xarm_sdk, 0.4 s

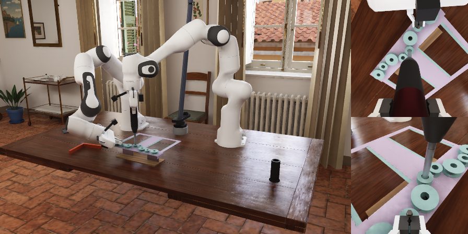R 532 -90 96, -59 67 -44, 75 66 0, 2. L 498 -13 270, 0 1 -100, -79 -61 -1, 37. Camera 1797 916 669, -85 -45 -27, -46 89 -1
right.set_servo_cartesian([532.0, -90.5, 95.8, -179.9, -63.8, 131.2])
right.set_gripper_position(18)
left.set_servo_cartesian([498.4, -13.3, 270.2, -179.6, 0.3, -52.3])
left.set_gripper_position(395)

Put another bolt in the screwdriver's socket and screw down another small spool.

right.set_servo_cartesian([531.9, -90.5, 93.1, -179.9, -63.6, 131.2])
right.set_gripper_position(0)
left.set_servo_cartesian([498.5, -13.3, 274.4, -179.6, 0.1, -52.3])
left.set_gripper_position(292)
